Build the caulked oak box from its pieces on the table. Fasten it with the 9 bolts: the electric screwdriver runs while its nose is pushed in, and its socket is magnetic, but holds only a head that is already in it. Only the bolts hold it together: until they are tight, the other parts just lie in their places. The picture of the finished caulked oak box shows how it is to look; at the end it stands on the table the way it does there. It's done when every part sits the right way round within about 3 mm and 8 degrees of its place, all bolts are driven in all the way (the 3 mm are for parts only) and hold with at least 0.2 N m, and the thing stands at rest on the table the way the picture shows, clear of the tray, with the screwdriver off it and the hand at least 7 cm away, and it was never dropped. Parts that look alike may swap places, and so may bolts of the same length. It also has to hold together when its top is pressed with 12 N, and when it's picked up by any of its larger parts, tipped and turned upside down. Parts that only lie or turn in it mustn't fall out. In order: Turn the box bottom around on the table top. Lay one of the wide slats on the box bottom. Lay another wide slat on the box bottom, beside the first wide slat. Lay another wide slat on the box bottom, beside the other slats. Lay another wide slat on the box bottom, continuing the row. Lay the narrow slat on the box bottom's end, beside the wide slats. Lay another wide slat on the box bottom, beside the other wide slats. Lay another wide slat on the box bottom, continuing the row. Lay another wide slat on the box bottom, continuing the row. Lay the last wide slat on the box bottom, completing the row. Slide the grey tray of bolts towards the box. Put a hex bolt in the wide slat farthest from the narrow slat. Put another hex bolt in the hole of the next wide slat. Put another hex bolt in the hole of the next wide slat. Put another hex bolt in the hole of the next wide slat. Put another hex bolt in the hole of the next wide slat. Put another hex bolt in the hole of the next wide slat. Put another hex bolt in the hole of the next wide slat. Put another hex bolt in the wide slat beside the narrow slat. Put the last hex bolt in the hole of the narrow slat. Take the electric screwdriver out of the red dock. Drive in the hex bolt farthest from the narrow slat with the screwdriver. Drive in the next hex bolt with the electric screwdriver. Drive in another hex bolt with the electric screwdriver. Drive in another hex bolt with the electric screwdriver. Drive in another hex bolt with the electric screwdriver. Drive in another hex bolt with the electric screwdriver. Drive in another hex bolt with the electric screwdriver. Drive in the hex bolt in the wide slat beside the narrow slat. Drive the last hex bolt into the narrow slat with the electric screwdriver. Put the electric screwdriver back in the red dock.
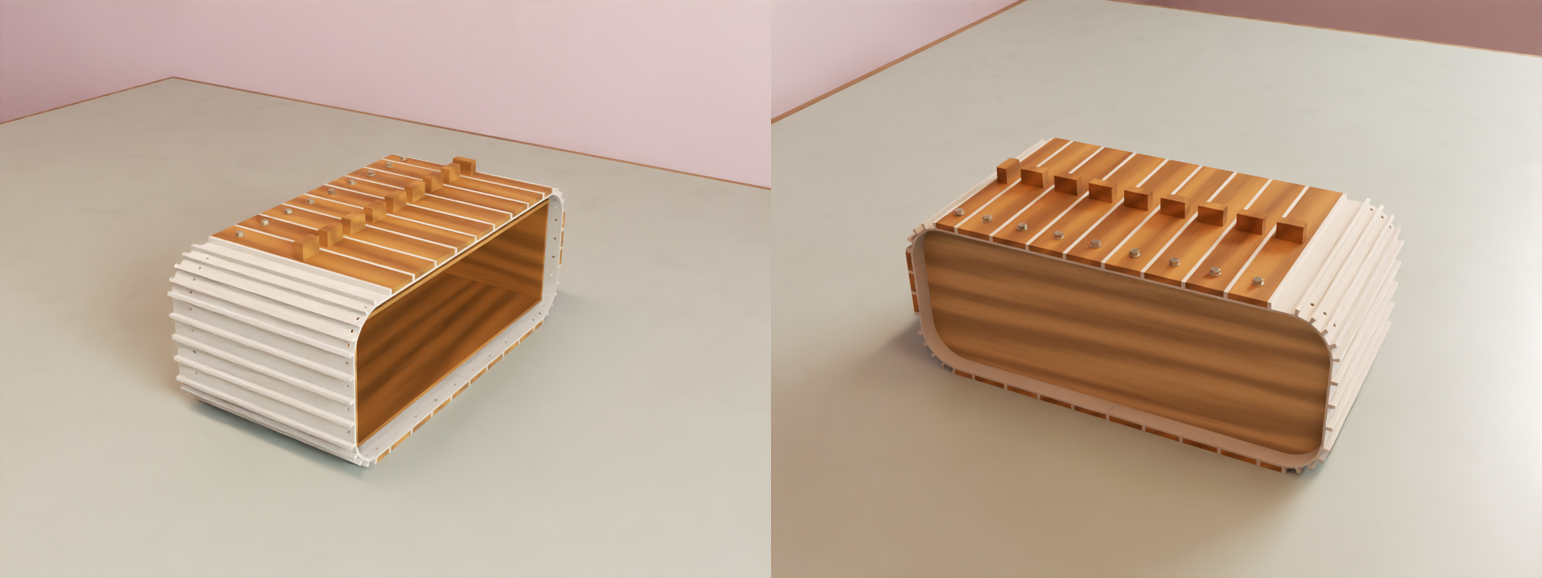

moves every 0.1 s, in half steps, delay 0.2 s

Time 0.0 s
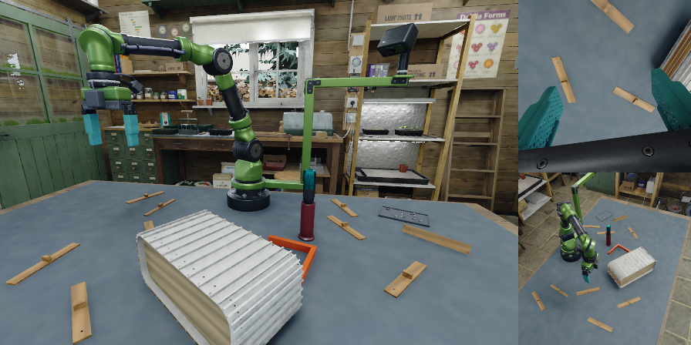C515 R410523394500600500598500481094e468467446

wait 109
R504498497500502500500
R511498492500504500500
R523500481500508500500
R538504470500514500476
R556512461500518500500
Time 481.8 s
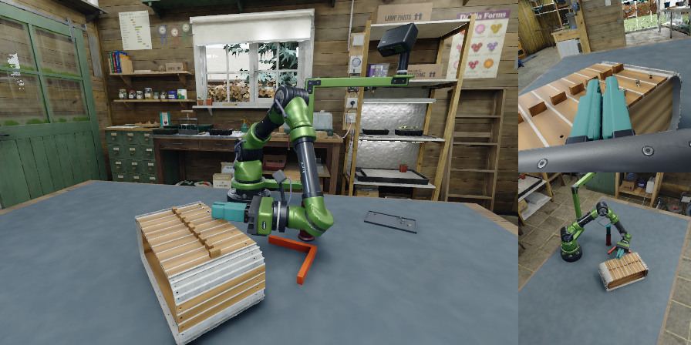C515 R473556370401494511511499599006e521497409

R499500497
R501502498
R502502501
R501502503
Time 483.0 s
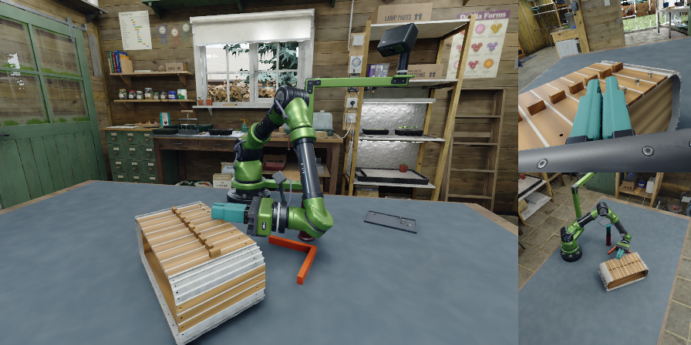C515 R473556370401494511511499599006e521497409

R497504501499500493500
R499504502499500493500
R499502502498500495514
R499502502499500497506
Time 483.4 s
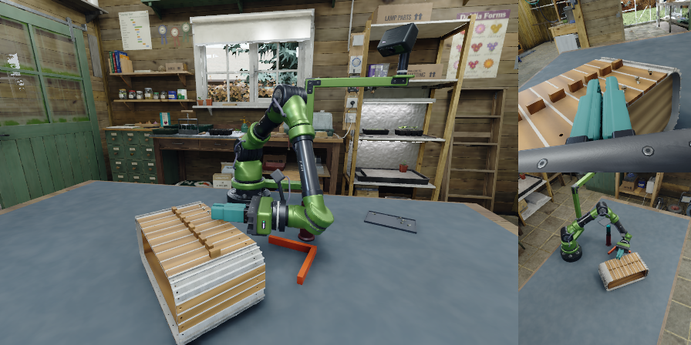C515 R473557370401499511511500599006e519495409

hold
hold
hold
hold
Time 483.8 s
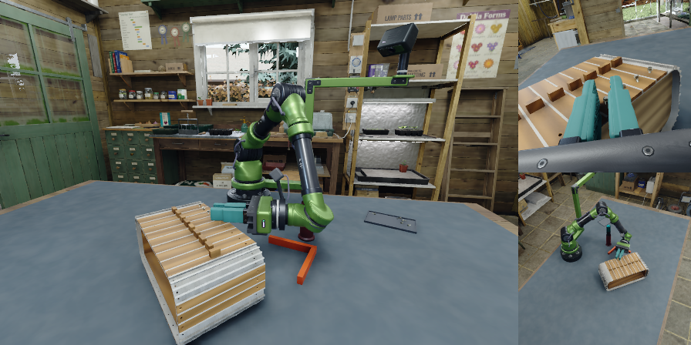C515 R473557371401500511511500599020e519495410

hold
hold
hold
hold
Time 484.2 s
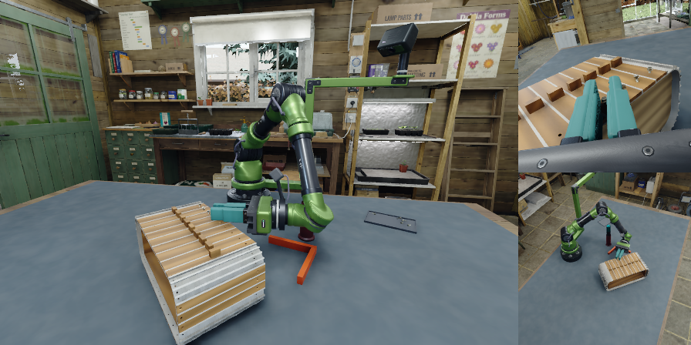C515 R473557371401500511511500599012e519495410

hold
hold
hold
hold
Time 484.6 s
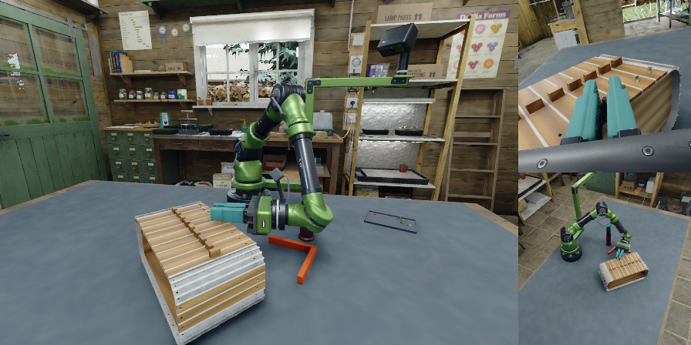C515 R473557371401500511511500599012e519495410

hold
hold
hold
hold
